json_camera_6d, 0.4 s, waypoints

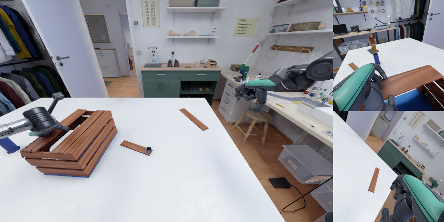R 307 -23 444, -5 74 67, -25 -66 71, 32, tips 16 15 108, 15 79 109, 6 44 74, -10 40 66, -21 39 60. L -508 82 526, -7 42 90, 99 13 2, 28, tips 16 -18 107, 17 -76 108, 7 -45 62, -10 -43 56, -22 -41 51. Base. Head 0 23. Camera 1274, 0 -84 -54
{"right": {"position": [0.307, -0.023, 0.444], "rotation": [-0.966, 0.134, -0.220, -0.253, -0.658, 0.710], "gripper": 0.032, "thumb": [0.016, 0.015, 0.108], "index": [0.015, 0.079, 0.109], "middle": [0.006, 0.044, 0.074], "ring": [-0.010, 0.040, 0.066], "little": [-0.021, 0.039, 0.060]}, "left": {"position": [-0.508, 0.082, 0.526], "rotation": [0.108, -0.897, 0.428, 0.992, 0.129, 0.019], "gripper": 0.028, "thumb": [0.016, -0.018, 0.107], "index": [0.017, -0.076, 0.108], "middle": [0.007, -0.045, 0.062], "ring": [-0.010, -0.043, 0.056], "little": [-0.022, -0.041, 0.051]}, "base": [0.000, 0.000, 0.000], "head": [0.000, 0.400]}

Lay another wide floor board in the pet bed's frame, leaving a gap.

{"right": {"position": [0.307, -0.023, 0.443], "rotation": [-0.966, 0.132, -0.223, -0.253, -0.659, 0.708], "gripper": 0.032, "thumb": [0.016, 0.015, 0.108], "index": [0.015, 0.079, 0.109], "middle": [0.006, 0.044, 0.074], "ring": [-0.010, 0.040, 0.064], "little": [-0.021, 0.039, 0.060]}, "left": {"position": [-0.508, 0.080, 0.525], "rotation": [0.110, -0.893, 0.437, 0.991, 0.132, 0.019], "gripper": 0.014, "thumb": [0.017, -0.023, 0.106], "index": [0.017, -0.071, 0.106], "middle": [0.007, -0.045, 0.062], "ring": [-0.010, -0.042, 0.056], "little": [-0.021, -0.040, 0.052]}, "base": [0.000, 0.000, 0.000], "head": [0.001, 0.400]}
